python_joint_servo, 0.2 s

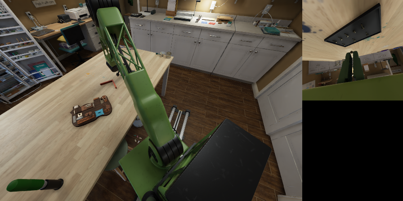R joints 9 46 109 -101 40 -32, 892 -285 59, 32 -69 -65, 91 42 0, 6. Torso joints 555. Base. Camera -3 145 710, 48 -41 -78, -65 -76 0
arm.servo_j([0.157, 0.811, 1.908, -1.760, 0.697, -0.557])
arm.gripper.move(0.006)
torso.move(0.555)
base.move(0.000, 0.000, 0.000)

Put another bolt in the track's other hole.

arm.servo_j([0.124, 0.814, 1.850, -1.460, 0.735, -0.689])
arm.gripper.move(0.000)
